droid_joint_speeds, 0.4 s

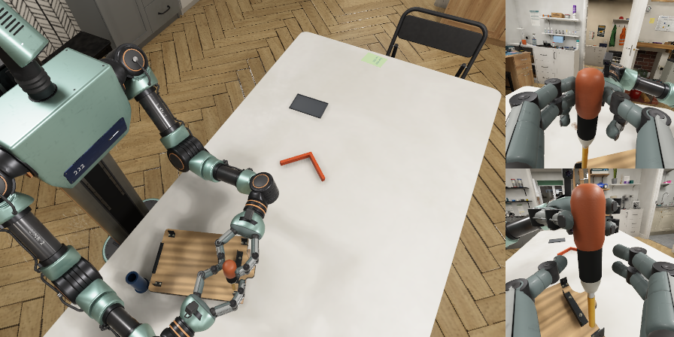R joints 32 11 69 97 -83 11, 622 -94 236, 19 98 -2, 98 -19 1, 55, tips 0 -37 145, 12 36 147, -12 36 146. L joints 35 -11 72 77 -78 19, 623 -81 285, 15 -99 1, -99 -15 3, 27, tips 0 22 144, 12 -22 146, -12 -23 146. Torso joints 671. Base. Camera 833 -250 1088, -32 46 -83, 86 51 -5

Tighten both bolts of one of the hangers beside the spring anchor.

[0.00, 0.00, -0.01, 0.01, 0.00, -0.01, 0.56, 0.000, 0.000, 0.000, 0.000, 0.000, 0.000, 0.000, 0.000, 0.000, -0.01, -0.01, 0.00, -0.01, 0.00, 0.00, 0.90, 0.000, 0.000, 0.000, 0.000, 0.000, 0.000, 0.000, 0.000, 0.000, 0.000, 0.000, 0.000, 0.000]
